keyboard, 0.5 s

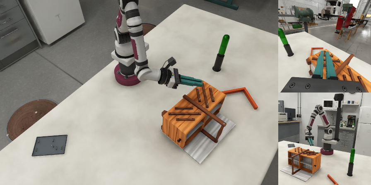R 211 696 603, 95 31 0, 0 0 -100, 6. Camera 921, -5 78 63, 100 6 0

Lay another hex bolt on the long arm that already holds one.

> d22 f38 w41 q2 j1 x1
